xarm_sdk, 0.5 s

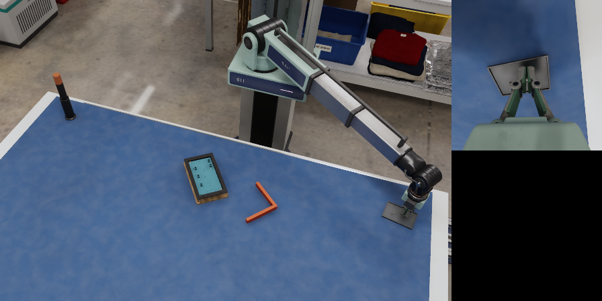R 499 690 20, -9 1 -100, 36 93 -2, 2. Base. Camera 1594 343 1390, -63 -21 -75, -33 95 1
arm.set_servo_cartesian([498.9, 690.3, 20.1, -178.7, -5.0, 158.6])
arm.set_gripper_position(16)
base.move(0.0, 0.0, 0.0)

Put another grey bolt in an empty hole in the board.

arm.set_servo_cartesian([498.9, 690.3, 19.1, -178.7, -5.0, 158.6])
arm.set_gripper_position(115)
base.move(0.0, 0.1, 0.0)
